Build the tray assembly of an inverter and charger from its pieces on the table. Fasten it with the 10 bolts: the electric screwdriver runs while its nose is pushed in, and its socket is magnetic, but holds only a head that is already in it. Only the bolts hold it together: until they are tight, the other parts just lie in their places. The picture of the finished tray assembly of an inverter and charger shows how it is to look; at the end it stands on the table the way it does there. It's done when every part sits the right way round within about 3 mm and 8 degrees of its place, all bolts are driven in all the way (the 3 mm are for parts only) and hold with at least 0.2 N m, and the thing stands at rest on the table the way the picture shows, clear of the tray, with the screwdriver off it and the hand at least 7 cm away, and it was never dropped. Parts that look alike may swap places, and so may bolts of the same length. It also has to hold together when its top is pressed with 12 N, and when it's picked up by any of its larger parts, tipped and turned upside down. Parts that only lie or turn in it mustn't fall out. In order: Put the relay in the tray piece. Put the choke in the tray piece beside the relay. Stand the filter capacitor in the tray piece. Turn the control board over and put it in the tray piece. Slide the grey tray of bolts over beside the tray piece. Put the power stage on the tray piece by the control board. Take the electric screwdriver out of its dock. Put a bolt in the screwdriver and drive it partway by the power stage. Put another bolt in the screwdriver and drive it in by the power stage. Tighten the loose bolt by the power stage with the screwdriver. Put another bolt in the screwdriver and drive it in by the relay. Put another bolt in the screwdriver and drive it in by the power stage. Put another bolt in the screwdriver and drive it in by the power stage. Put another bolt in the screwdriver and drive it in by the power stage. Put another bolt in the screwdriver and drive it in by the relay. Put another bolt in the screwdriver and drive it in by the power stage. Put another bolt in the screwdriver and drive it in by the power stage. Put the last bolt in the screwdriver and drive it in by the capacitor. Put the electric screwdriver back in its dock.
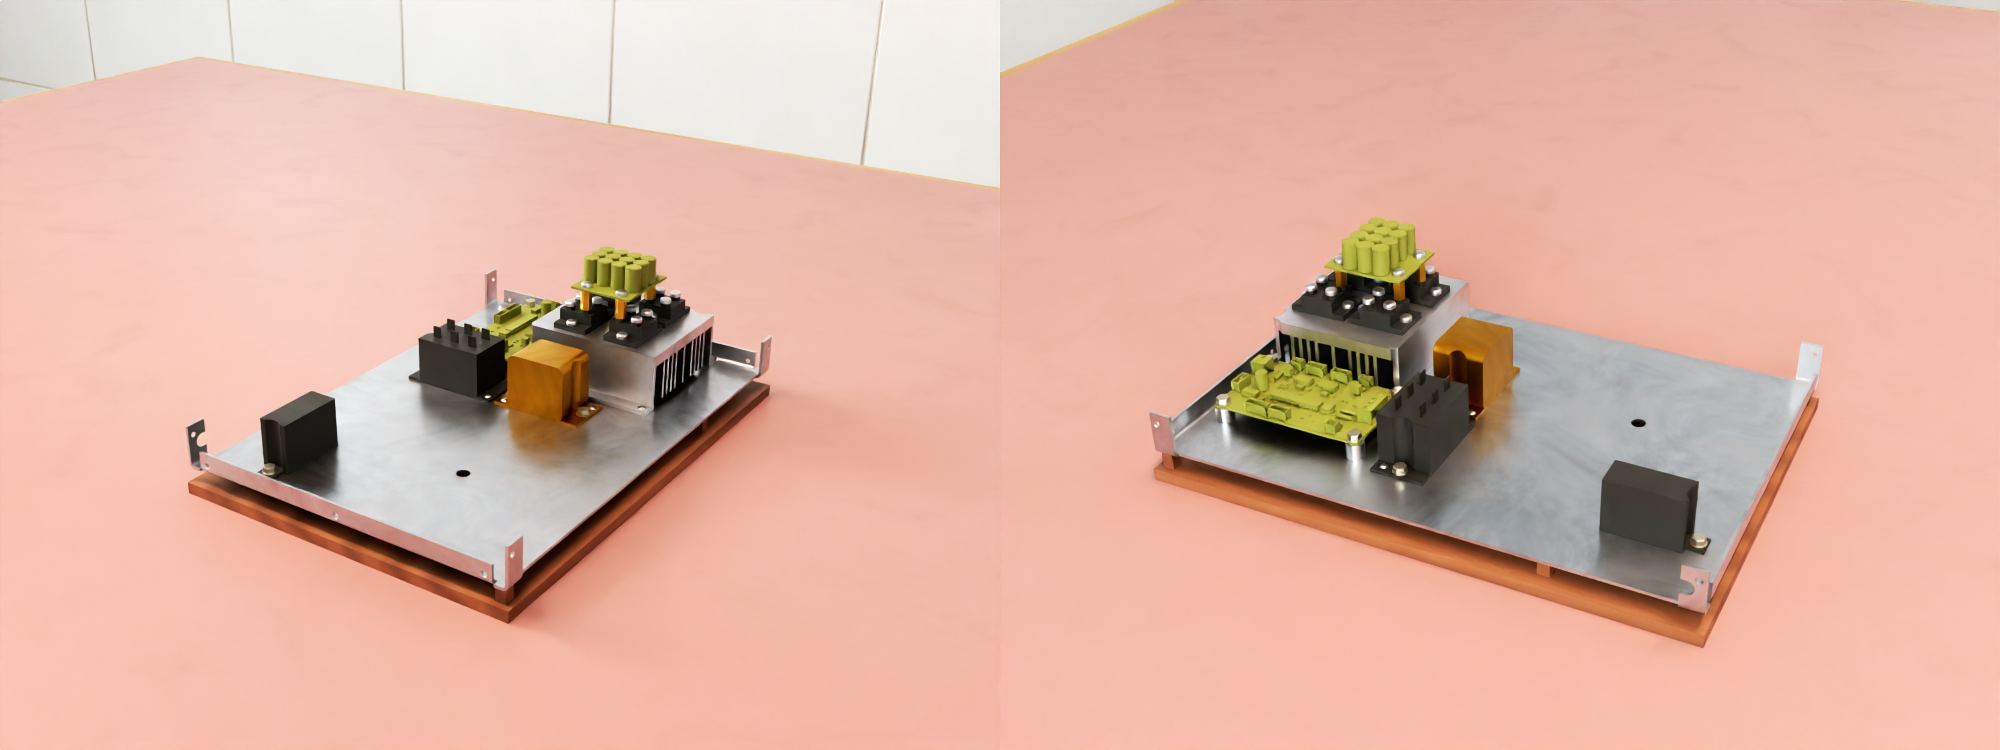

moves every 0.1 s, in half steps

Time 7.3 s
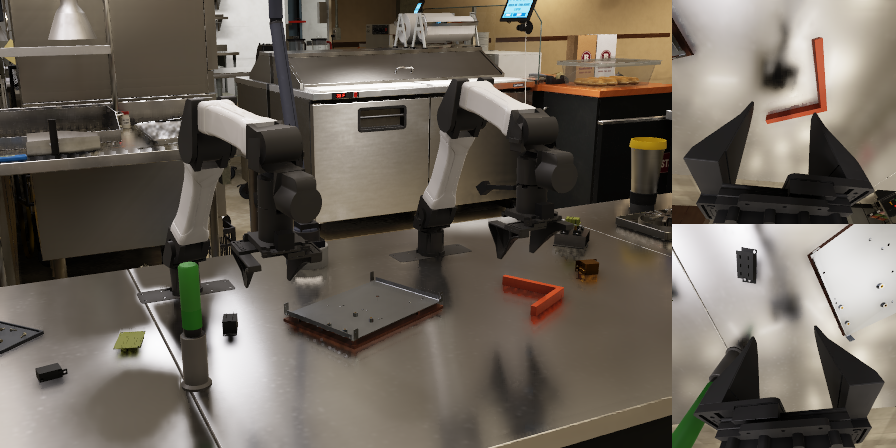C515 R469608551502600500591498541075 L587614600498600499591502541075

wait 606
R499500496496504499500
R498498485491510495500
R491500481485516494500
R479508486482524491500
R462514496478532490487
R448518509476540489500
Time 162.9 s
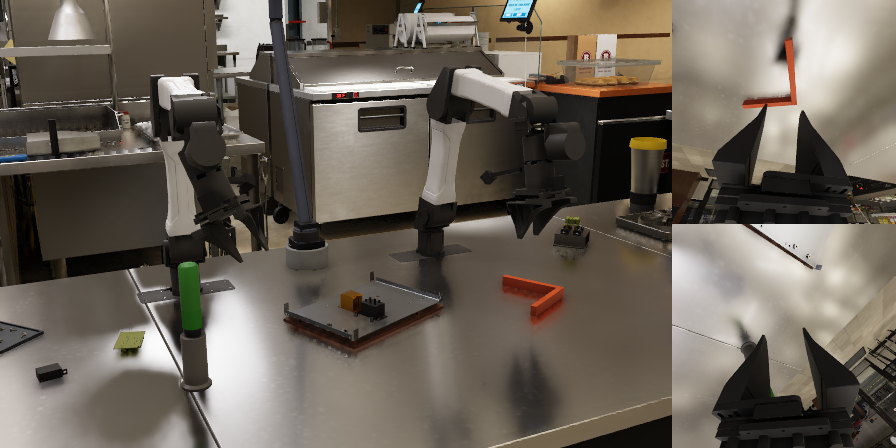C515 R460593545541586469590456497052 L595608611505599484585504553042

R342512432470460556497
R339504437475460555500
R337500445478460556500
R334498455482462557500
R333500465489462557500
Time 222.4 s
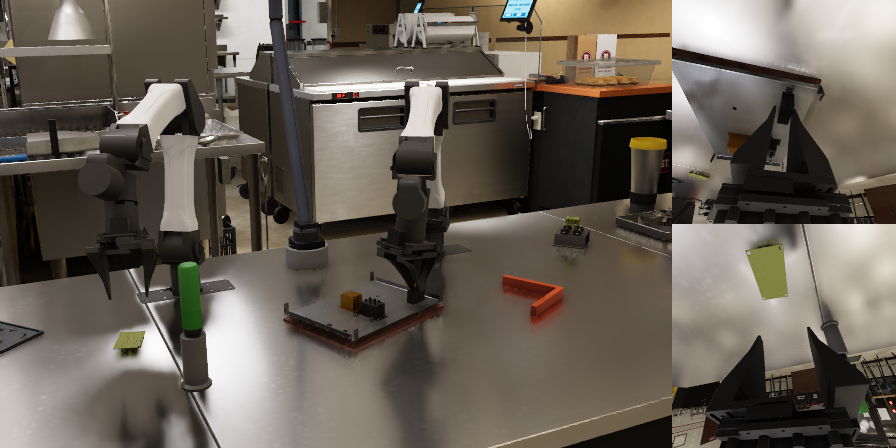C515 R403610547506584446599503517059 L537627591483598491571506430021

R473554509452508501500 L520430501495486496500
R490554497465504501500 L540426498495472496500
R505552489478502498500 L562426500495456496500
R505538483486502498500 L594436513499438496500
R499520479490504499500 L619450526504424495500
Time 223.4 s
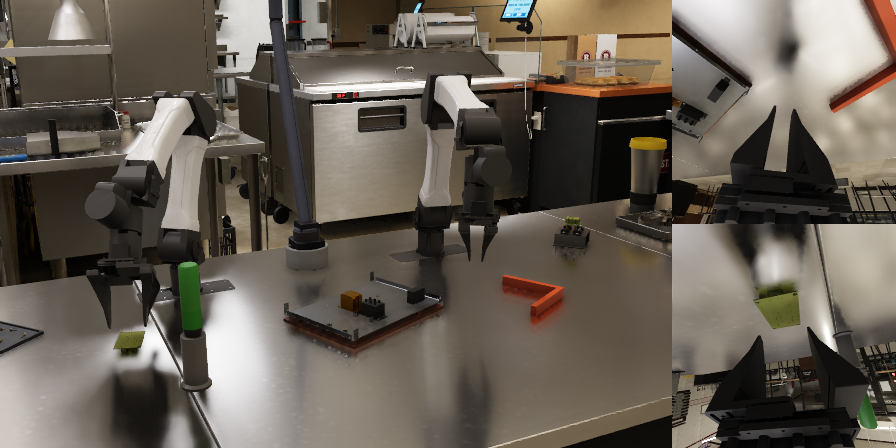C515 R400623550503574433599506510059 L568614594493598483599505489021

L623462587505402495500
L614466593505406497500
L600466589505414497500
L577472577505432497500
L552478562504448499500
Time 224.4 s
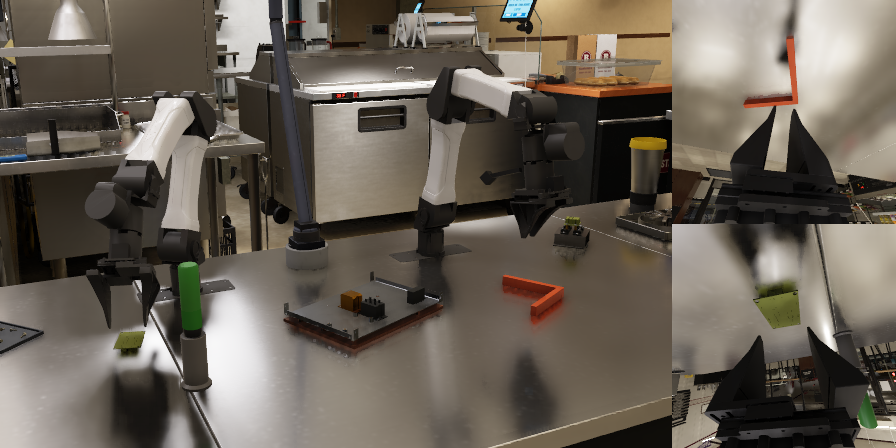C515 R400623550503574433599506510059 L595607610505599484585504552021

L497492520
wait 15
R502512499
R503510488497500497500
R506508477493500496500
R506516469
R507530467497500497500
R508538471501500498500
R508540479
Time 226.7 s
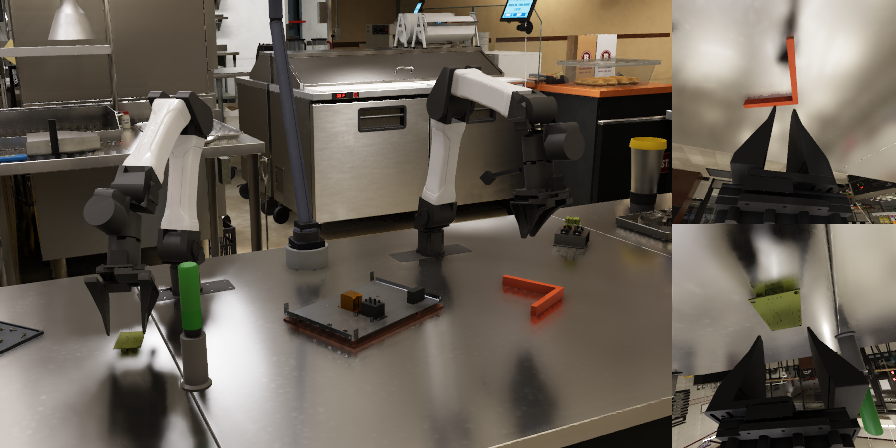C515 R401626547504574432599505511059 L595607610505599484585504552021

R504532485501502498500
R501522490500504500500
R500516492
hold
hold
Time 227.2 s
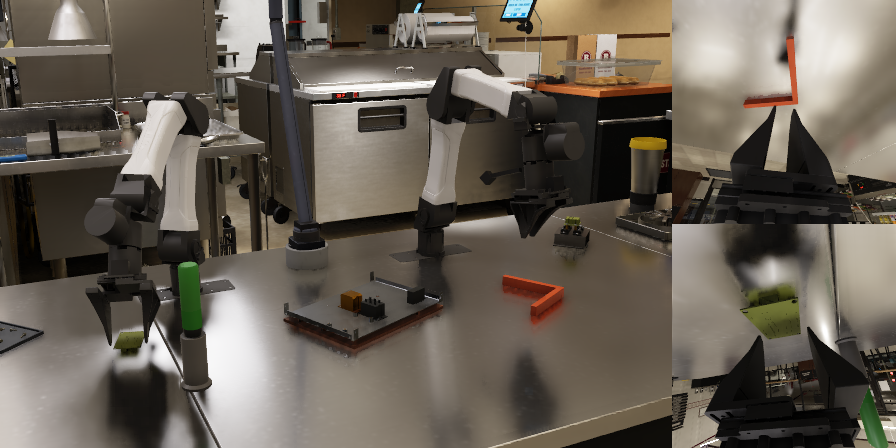C515 R402629545504574433599504511059 L595607610505599484585504552021

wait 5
R498512499
R497512497
R493514496
R491512494
R489510493
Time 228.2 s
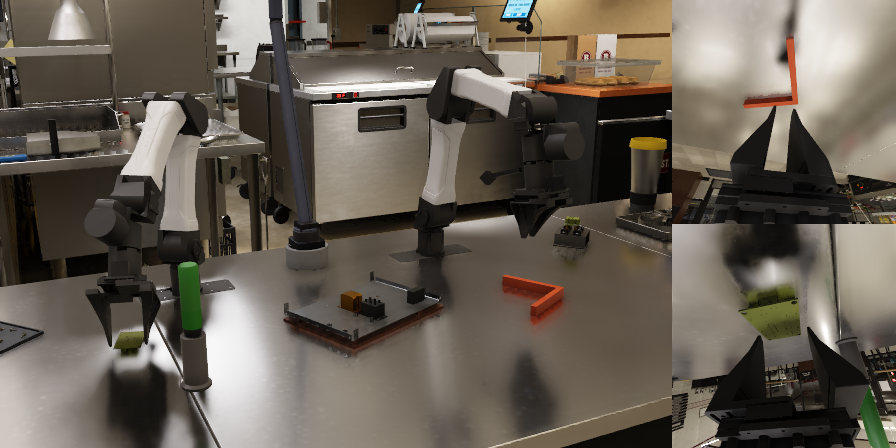C515 R402630545504574433599504511059 L595607610505599484585504552021

R490508491
hold
hold
hold
R492500490498502501490
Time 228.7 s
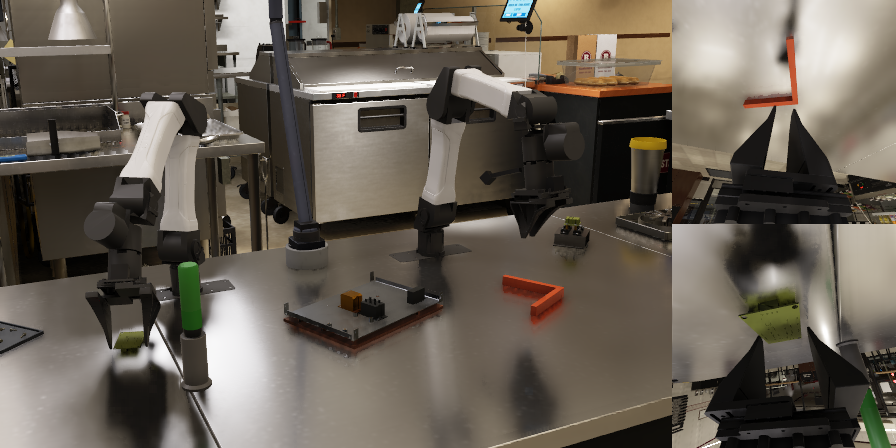C515 R401631545504575434599504510059 L595607610505599484585504552021

hold
R492500492498502501496
hold
R492500492498502501490
R492500492498502501490
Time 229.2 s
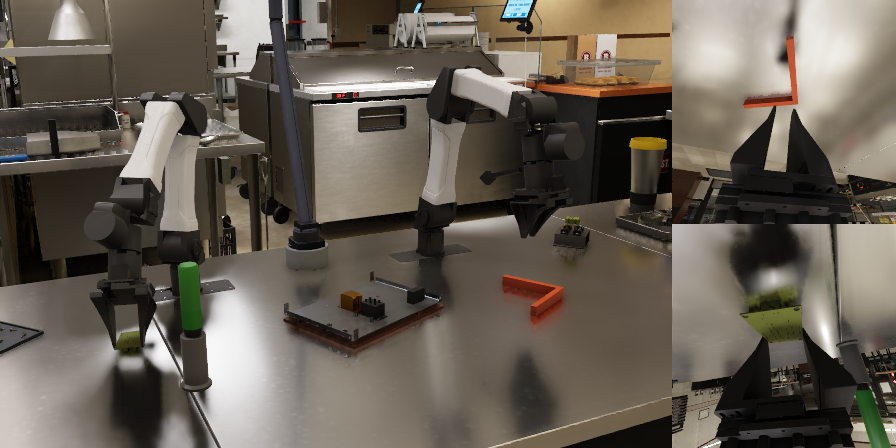C515 R401631545504575434599503510044 L595607610505599484585504552021

R492500492498502501490
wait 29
R492498492 L496494514502494499504
R493490496 L492506483493492502500
R496482499 L485520448483490508500
R498478501499502502500 L480526414472486511500
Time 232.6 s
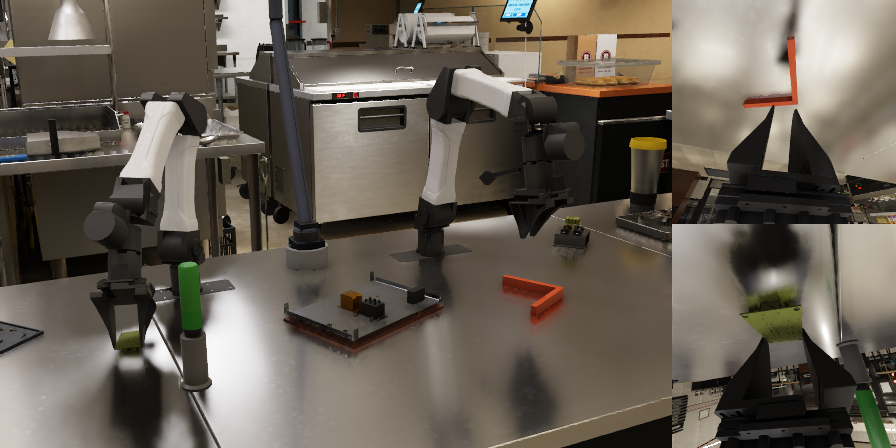C515 R401631545504575434599503510044 L595608610505598483584505553025

R499476502500502500500 L474530381459482514506
R501468502 L462532357451480520500
R502460499498502499500 L452532342447480527505
R508452492495502495500 L441524335443480534500
R514448485490502491500 L433514328440480538505
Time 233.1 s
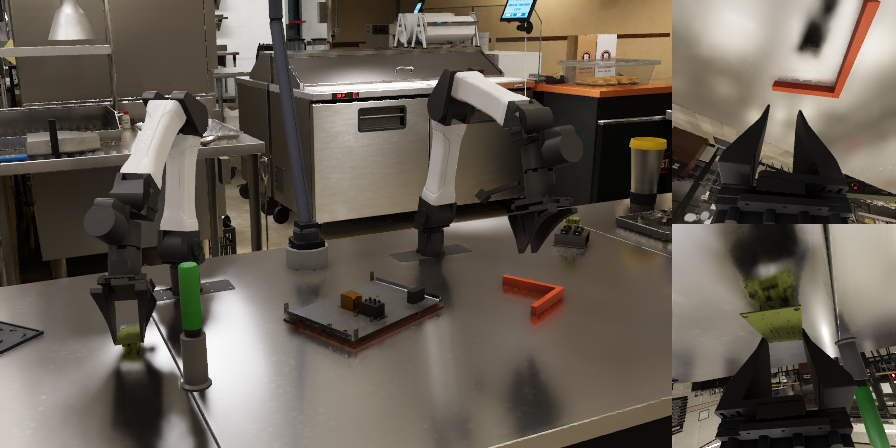C515 R402628545505575434599503511044 L590611590500592461578524557036

R529450477482504483500 L422504330438484543500
R550452470476506473500 L411492331439486548506
R580454466471504461500 L403482337440492554500
R608456463466502449500 L394472347443496559505
R632458465467498439500 L384462361445504564500
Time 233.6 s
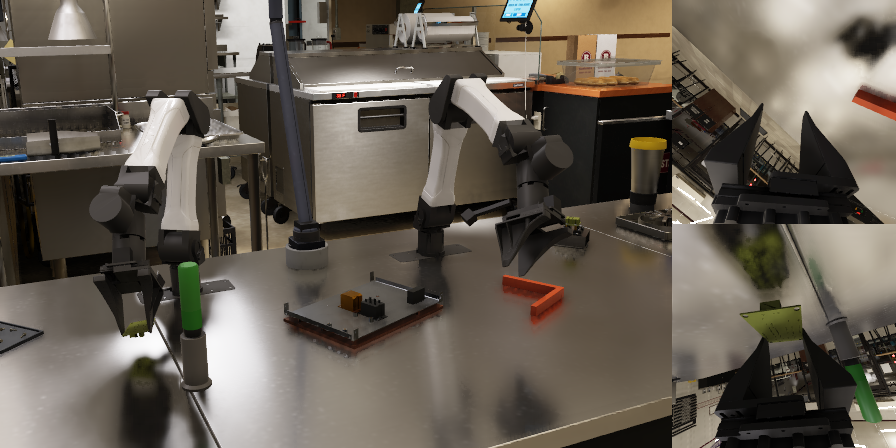C515 R410622542512567427599492509044 L576610564485573433565558549052

R645458471471496432500 L376454377449510567505
R650444460474492427500 L364446397451518572500
R647426447477490425500 L354440419455526573500
R644414444481486424500 L345436445459534574500
R644412452487482424500 L339434469465542574500
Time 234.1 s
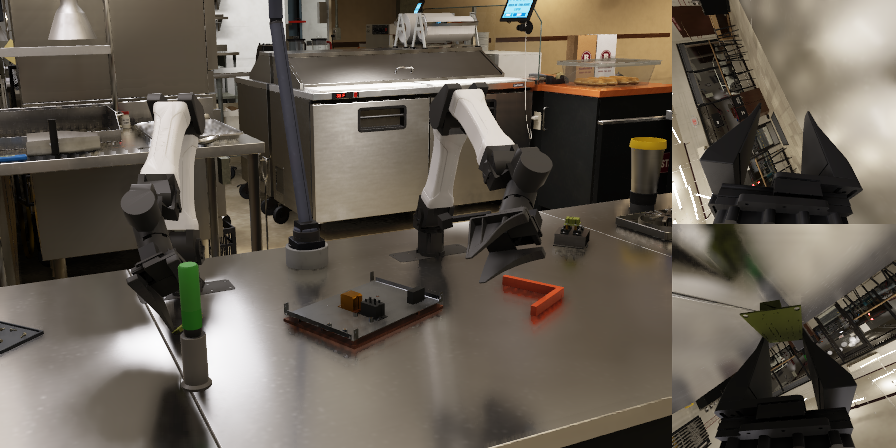C515 R434616537537550422589458516044 L554602547458543420542587525057

R645404463494478424500 L337436497470552573500
R647388471496476424500 L339442520477558568505
R647380484498472425500 L346456547485562562500
R648384499504468424500 L356470564494562554497
R645390517510464426500 L371478564495558542500
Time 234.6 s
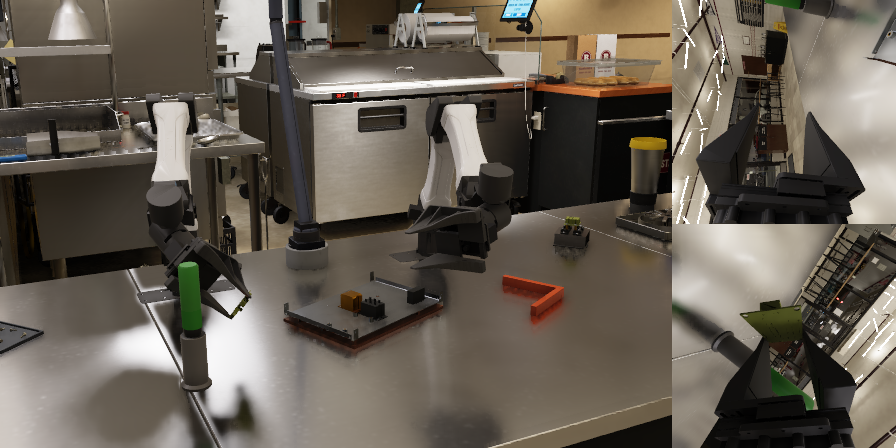C515 R459605535564532430564427525044 L527592548426511434511599504059

R642394528515460429500 L388482553495550532500
R639394536520456433500 L411488530
R637390537522454435500 L435496509498520514500
R634394532525452438500 L459504497504510509500
R633404528527450445500 L475510491509506506500
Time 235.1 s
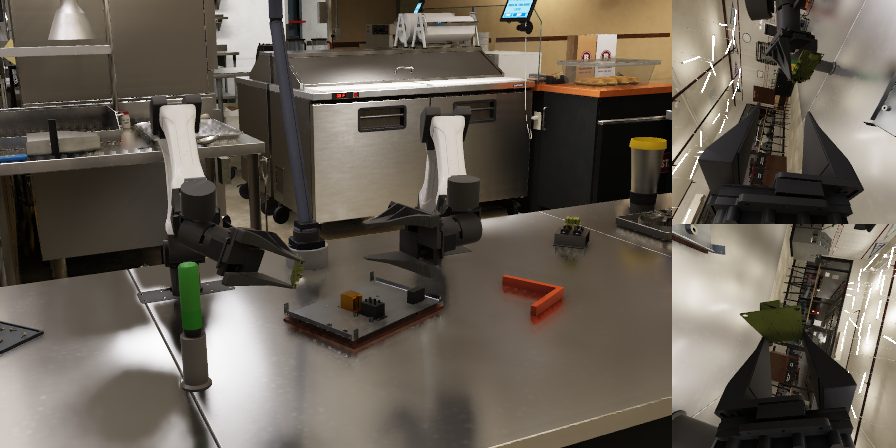C515 R483592540586513450528407524044 L510591554414501449499600502059

R627424522527452453500
R618440517526454464500
R593458515520462472500 L494506492506502502500
R569468513515472481500 L494508492
R543476510508480486500
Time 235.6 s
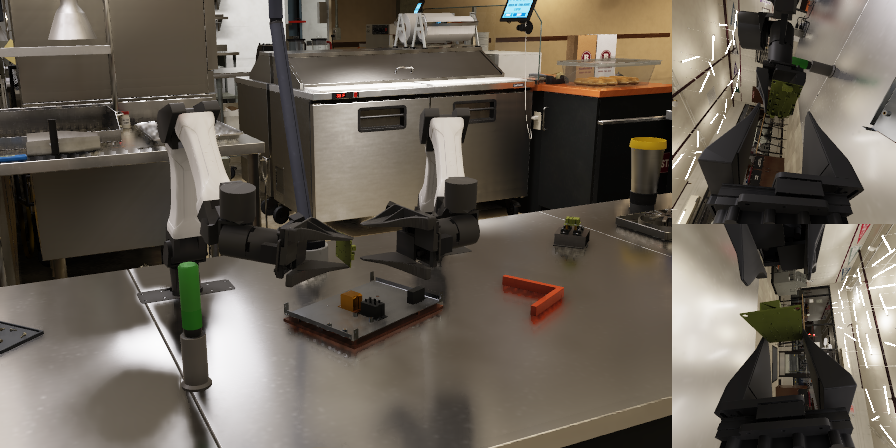C515 R503585543596502473505401513044 L510591553413500450498600504059

R526480505
hold
R512486501500494494500
hold
hold
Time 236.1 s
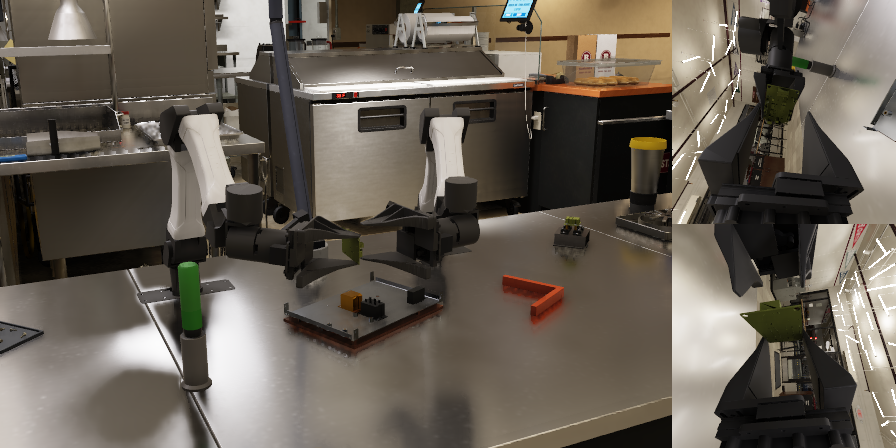C515 R505584543597500476502400510044 L510591553413500450498600504059

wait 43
L494512492506500500500
L492516485504498499500
L487518480505496497500
L480516476503496497500
L469514469
L461516467501498498500
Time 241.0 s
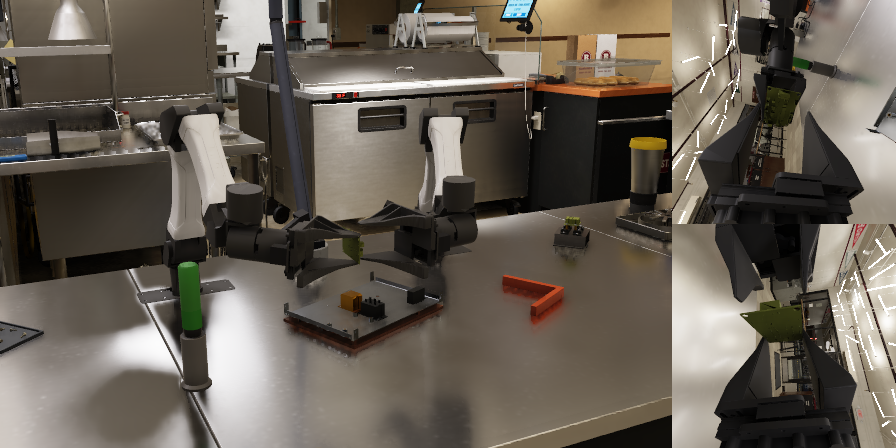C515 R506584543597500476502400510044 L508590552414500450499600503059

L459516468501500498500
R508490500 L463518469
L472518474
L481518478
L488518482503496497500
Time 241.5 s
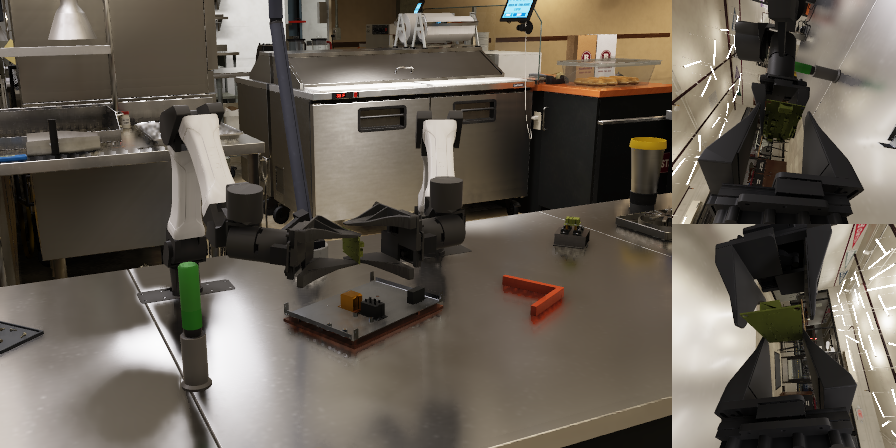C515 R506584543597500476502400510044 L502589549413500451499600502059

hold
hold
hold
hold
L493518486502498499479
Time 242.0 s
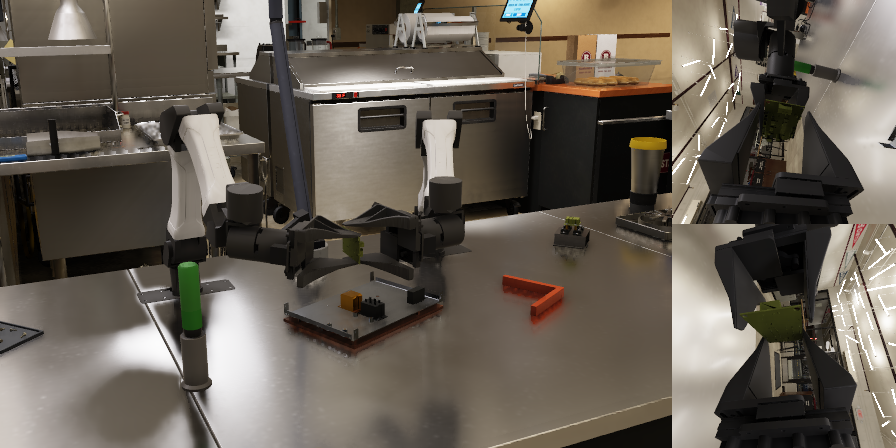C515 R506584543597500476502400510044 L502590549413500451499600502059

hold
hold
hold
hold
hold
L493518486502498499490
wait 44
R508492502 L494514490
R504494501499498498500 L497502497500500500500
R500498500498500499515 L498494499498500499500
R500498500498500499512 L498492501
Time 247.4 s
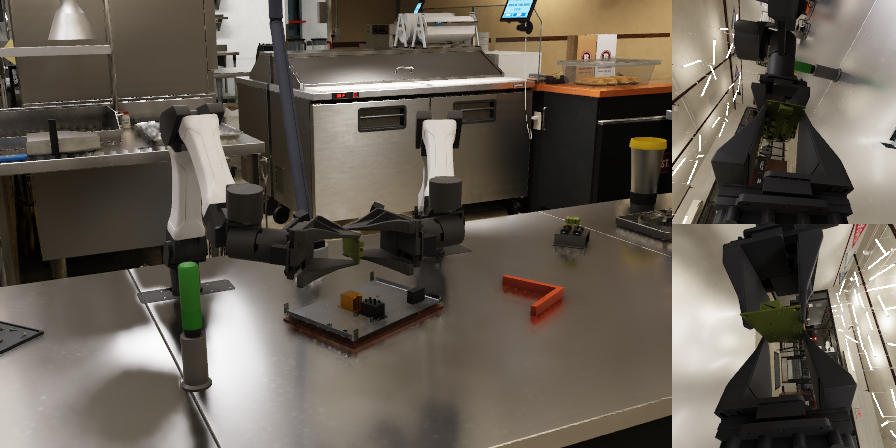C515 R506584543597500476502401510048 L502589549413500451499600502044

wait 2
R499498504
R491498510498496501500
R484500514
R474502520499494502500
R465504524499494504500
R454502525499494504500
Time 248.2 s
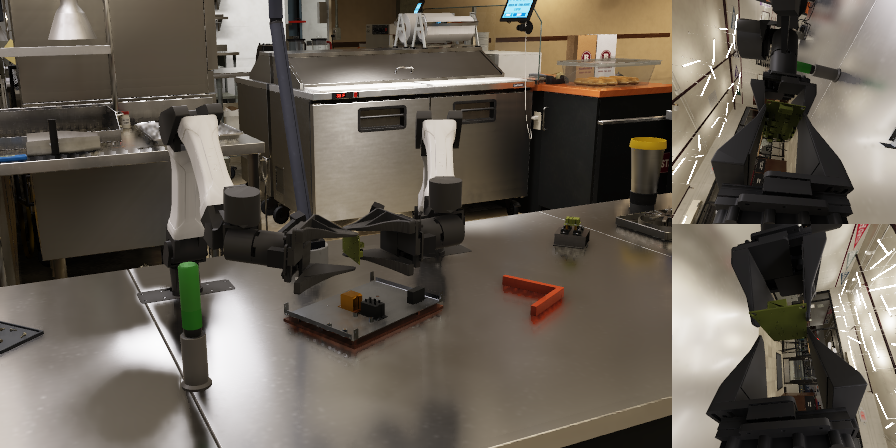C515 R503585544597501476503400509056 L502589549413500451499600502044

R448498525496496505500
R438500522496500507500
R433496511491506512500
R426474488479518515500
R423450469466530520500 L497504495499498498500
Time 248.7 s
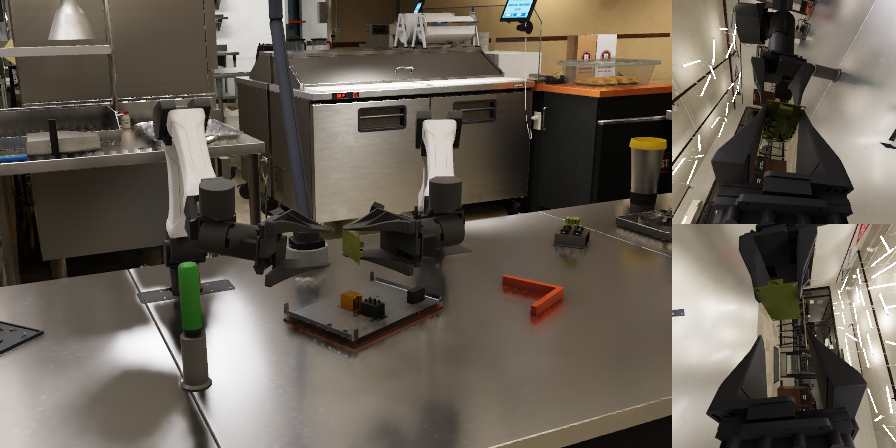C515 R492582543596503471508401514056 L502589549413500451499600502044

R419428461454538525500 L496534478503492488500
R415424456449546534500 L490564462506486477500
R411432447448550546500 L482588443506482462500
R401454436453554558500 L472604434504482447500
R386492432466554572500 L463620436502486432500
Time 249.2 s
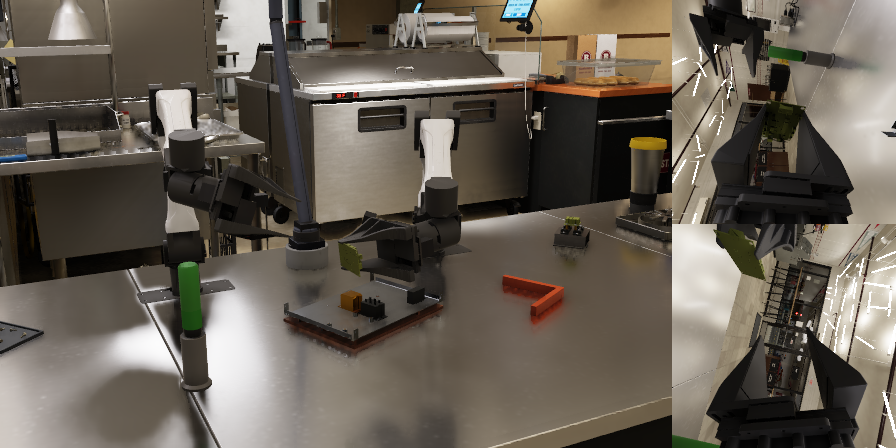C515 R477567535584506446531413539056 L500595543417510446512599501044

R369536433481554584500 L464634451502490418500
R354578442499550595500 L469644471501498405500
R345602462512542601500 L479652494503508397500
R337604491519534605500 L495654519505520391500
R331596518525524606500 L509650544508530386500
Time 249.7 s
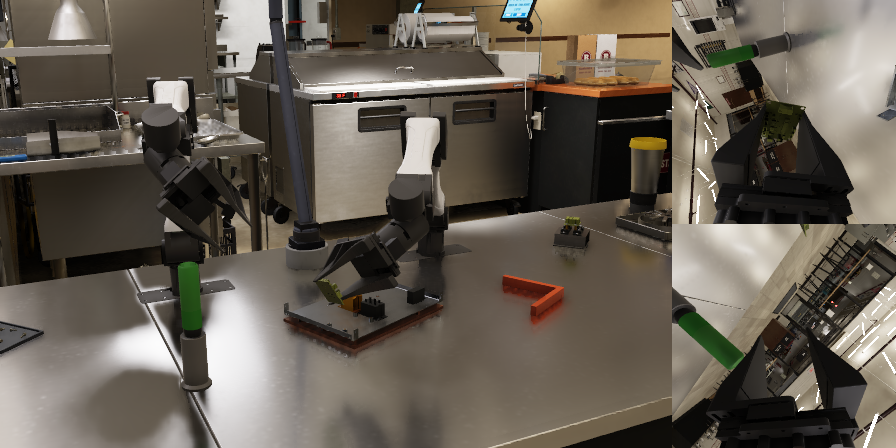C515 R454575524556537426576442528056 L492608537429543444556583493044

R333582542530516603500 L527640569511540385500
R339572560537508599500 L540624590513550385500
R346570572543500593500 L552604605516560386500
R355578577554492585500 L564584615519568391500
R363596579566486578500 L573564621520574396500
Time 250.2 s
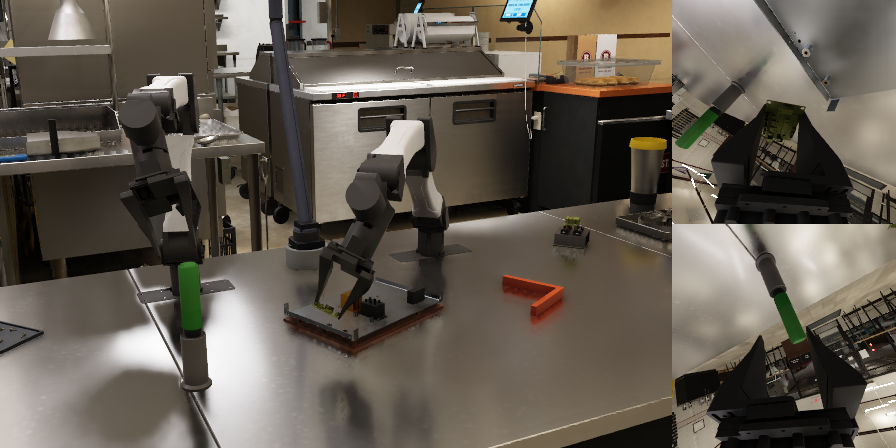C515 R429584531524569431597483517056 L494620547452578460587540473044

R376606576577482569500 L578546625524576403500
R391602572578480556500 L576532618526574412500
R408584564571480544500 L566524599524570426500
R428556553557482534500 L552530574523560440500
R445532541541486524500 L543546555523548454500
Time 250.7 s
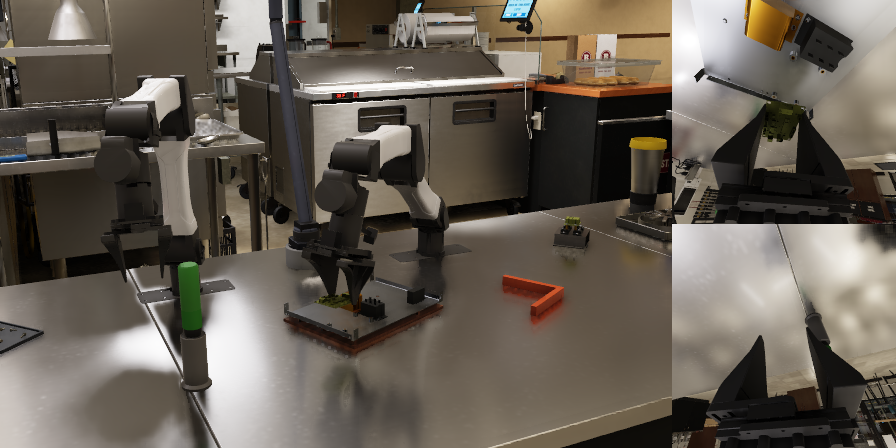C515 R413601539506593465597502523056 L501621562476595479581508442044

R463514529529490516500 L538568542525534468500
L535568530
L526534511511514491500
L514498495498510499500
L508486492493506502500
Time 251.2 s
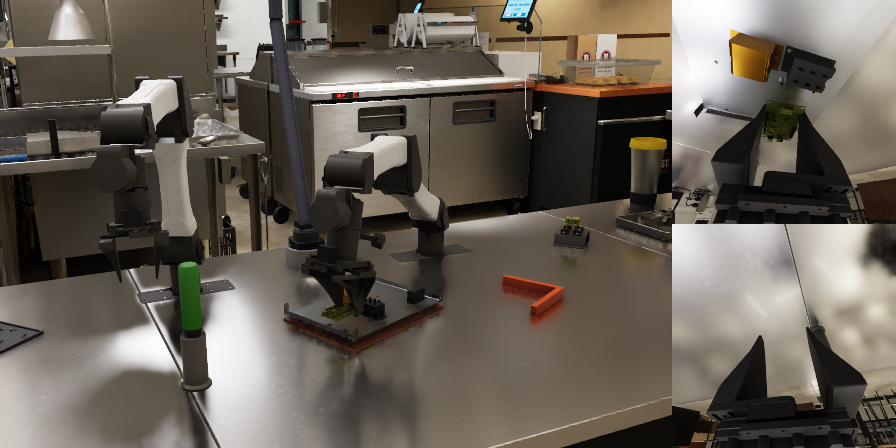C515 R411602541504596472597503526056 L504627565482598488575506434044

L508486494
hold
hold
hold
hold
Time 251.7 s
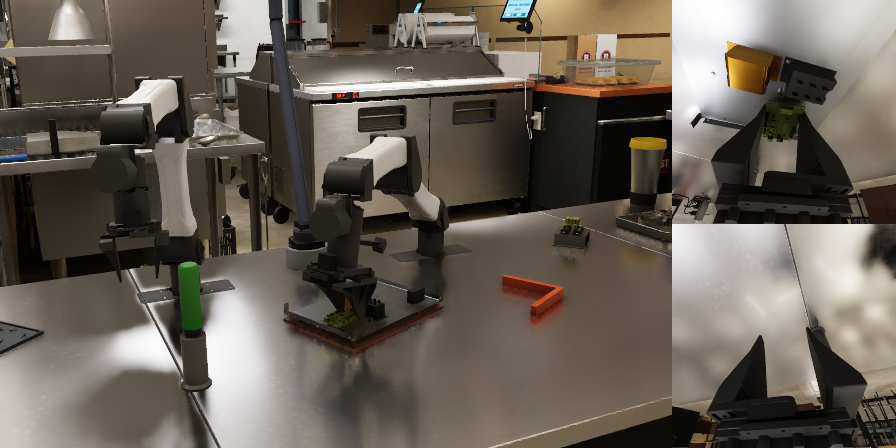C515 R411602542504596472596504526056 L504630566483598490575507434044

hold
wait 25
L504466485489504503500
L510466480485504500500
L515466477484506500500
L518466478484506500500
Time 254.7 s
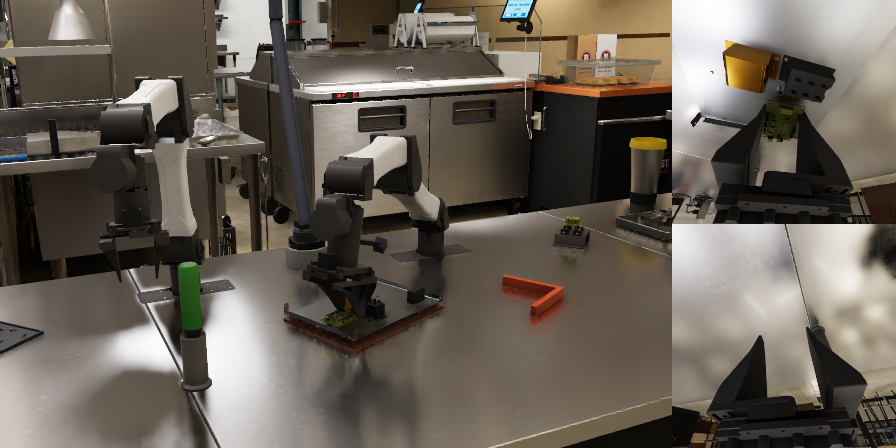C515 R411602542504596472596504526056 L505630565483598489574506433044

L522466479484508498500
L524466482
L522466481
L519466484486504498500
hold
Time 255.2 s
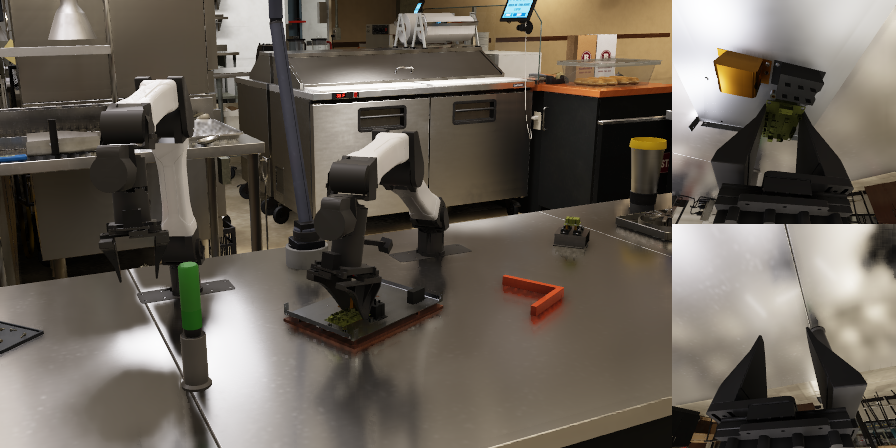C515 R411602542504596472596504526056 L507630566483598489572505431044

hold
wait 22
L511468484
L511470482485502500500
L513472483
L515472483
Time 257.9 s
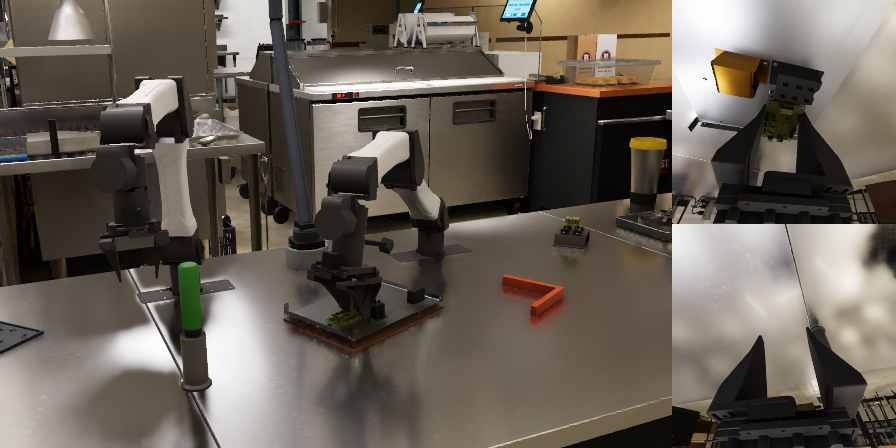C515 R411602542504596472596504526056 L507630565483598489572504431044

L515472483
L513472481
L513472483
L513472483487500501500
L512472485
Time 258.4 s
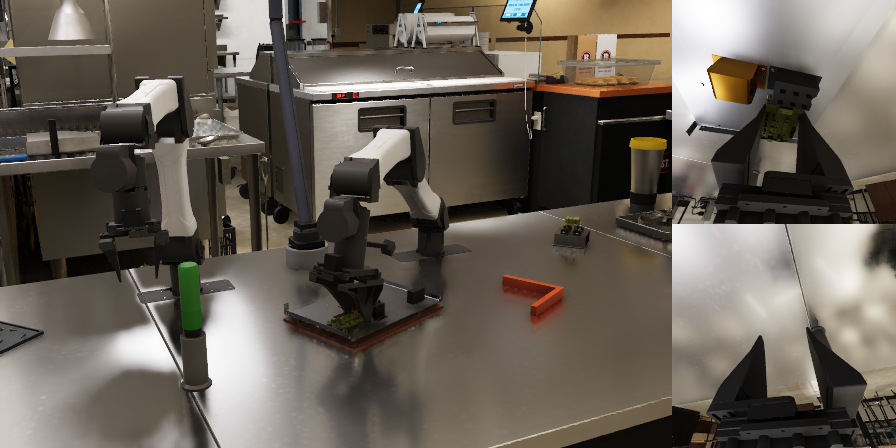C515 R411602542504596472596504526056 L508631566483598488572504431044

hold
hold
L510472486490502499500
L506486493496500499500
L501502502501500498500
L501506502502500499500
L501506502
hold
hold
hold
hold
hold
hold
hold
hold
hold
hold
R489502503
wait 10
L501508511507498496500
L501510521512498493500
L497506518
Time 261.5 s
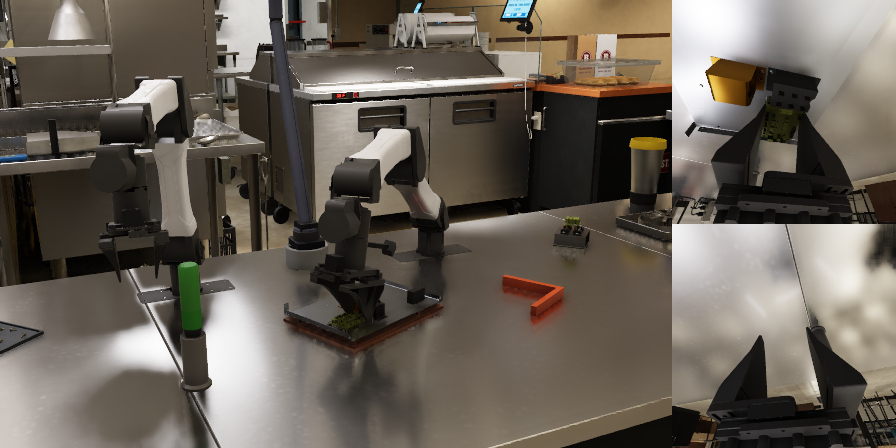C515 R411602541504596472596504526056 L508631566484598489572504431044

L494502509508496492500
L489504501504498493500
L485504494501498496500
L492492490496500499500
L504474486491500502500
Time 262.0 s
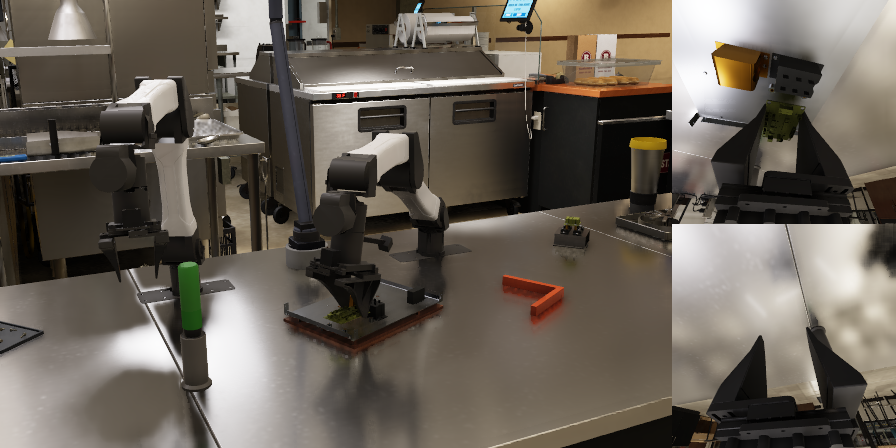C515 R411602541504596472596504526056 L505628564483598488572504430044

L512476493491500502500
L513478497493502502500
L509478498
L505470491490502506500
hold
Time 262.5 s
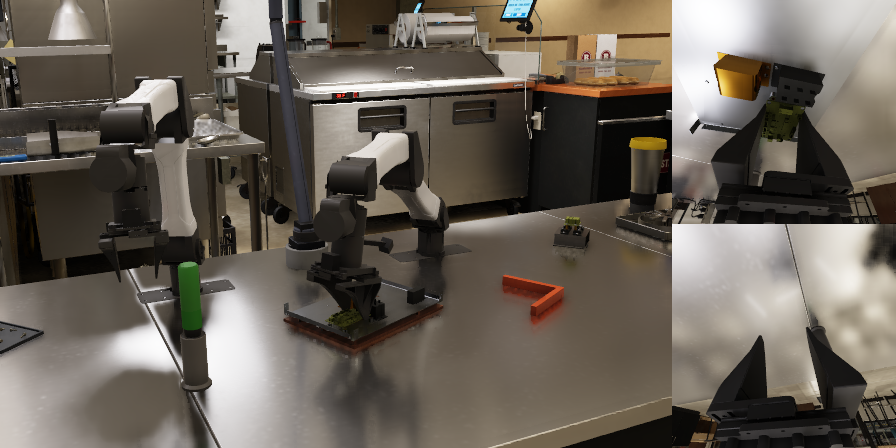C515 R411602541504596472596504526056 L507630566484598490572505430044

hold
L500464484488502505500
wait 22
L502468486
L502470484
L503472482488502505500
L505474483
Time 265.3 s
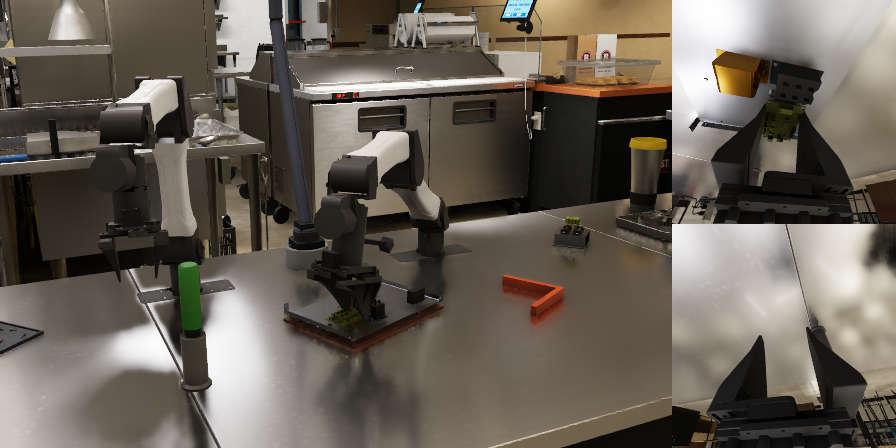C515 R411601541504596472596504526056 L507629565483598489572504430044

L506476485
L508478488
L507476489
L504472486
L504470485488502505500
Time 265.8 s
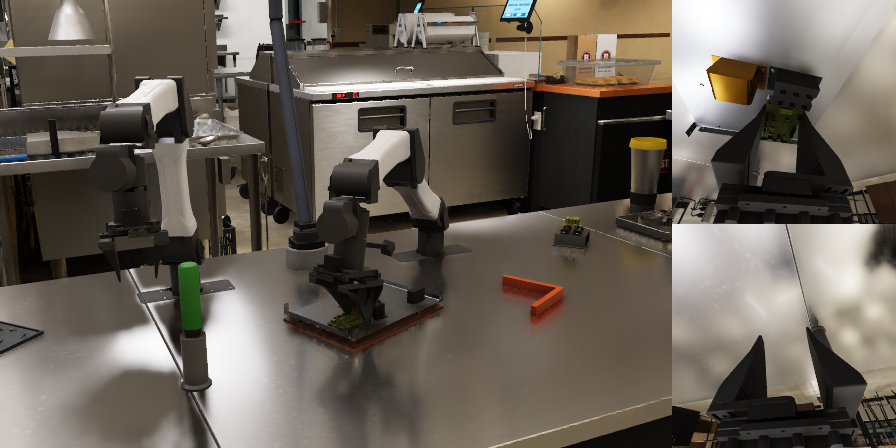C515 R411601541504596472596504526056 L508631566483598489572504431044

hold
L504472486
hold
L503478490493502504500
L501492496498500501500
L501504502502500499500
hold
L501504502
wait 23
L500500500
L499498498500500500500
hold
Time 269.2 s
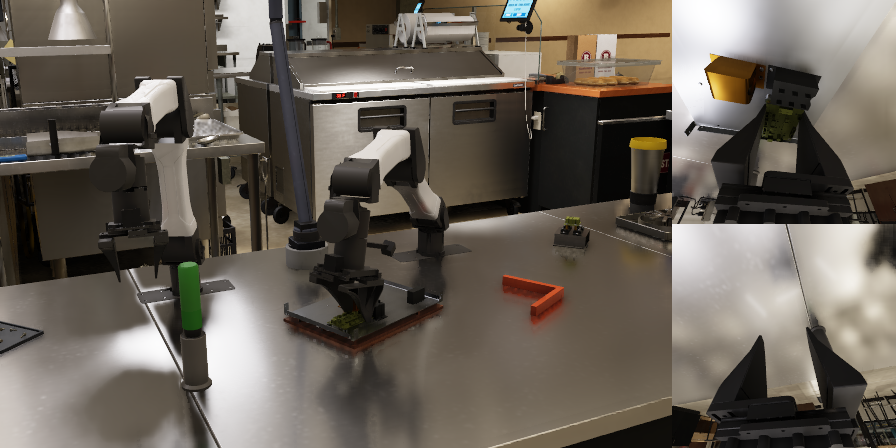C515 R411601541504596472596504526056 L507631566483598489572504430044

L499500498500500500514
L500500500500500500508
hold
hold
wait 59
R501500504504506501500 L502492501
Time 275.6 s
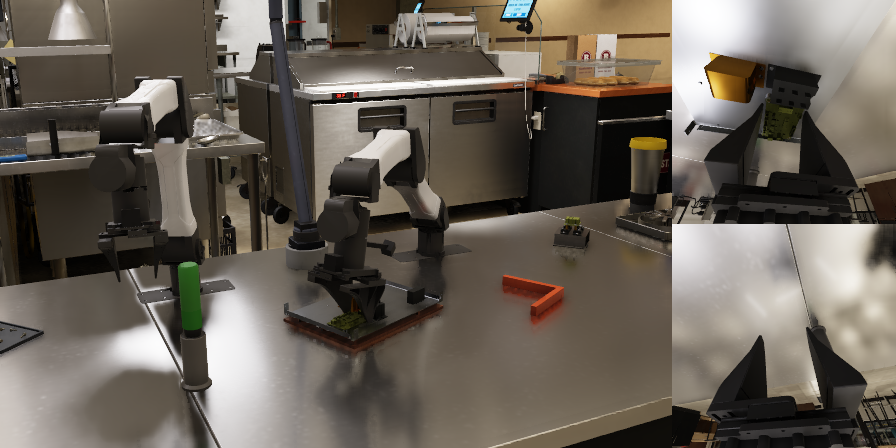C515 R410601541504596472597504526056 L507631566483598488572504430052

R514494504502518499504 L504482499
R537486502502530492500 L507466498498500501500
R560476500499540487500 L507452498495502503500
R590472496500546484500 L509450498
R616476494501552482500 L510452503
